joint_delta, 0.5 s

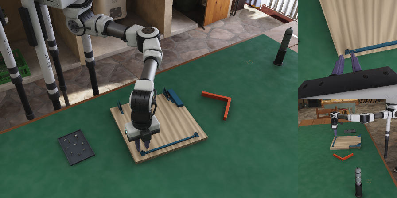R joints -1 93 91 73 87 90 148, 749 -356 59, 0 0 -100, 63 78 0, 22. Torso joints 546. Base. Camera 1080 -940 896, -34 66 -67, 89 46 0

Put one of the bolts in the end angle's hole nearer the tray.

R503504489503481513476495
